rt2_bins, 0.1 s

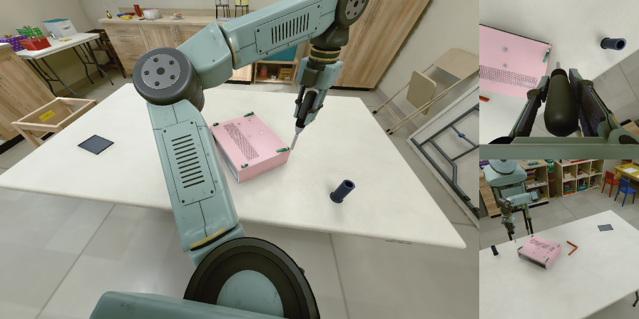R 683 -128 296, -2 -1 -100, -64 -77 2, 32. Base. Camera 234 10 574, 65 9 -75, 13 -99 0

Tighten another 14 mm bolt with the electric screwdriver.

0 129 130 133 128 128 131 255 128 128 128
